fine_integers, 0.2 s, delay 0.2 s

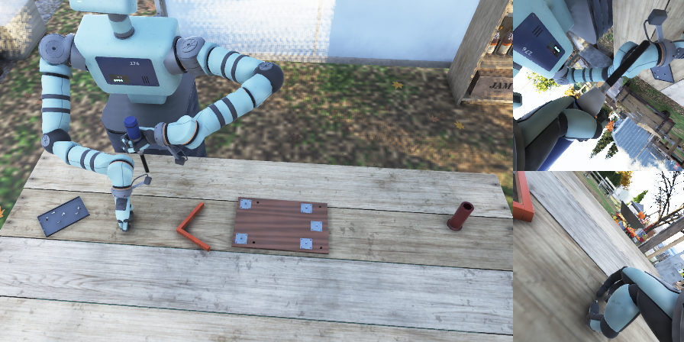R 523 42 761, 0 0 -100, 100 -1 0, 6, tips 14 26 90, 15 52 91, 5 37 62. L 485 86 1098, 62 -78 -10, 78 61 13, 0, tips 30 -55 85, 16 -29 60, 4 -28 60. Base. Camera 1201 517 1905, -63 -5 -77, -7 100 0
52287,4156,76071,22342,22081,-41,565,1427,2634,9024,1495,5243,9141,532,3675,6212,48533,8561,109845,8310,14858,-5761,0,3040,-5492,8518,1631,-2923,6043,420,-2819,6000,0,0,0

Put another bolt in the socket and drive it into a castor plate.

52274,4203,75691,22353,22075,-22,595,1433,2611,9028,1492,5253,9136,529,3676,6224,48520,8548,109892,8335,14901,-5750,0,2940,-6292,8018,1739,-3631,4247,396,-3720,4704,-1,-2,0
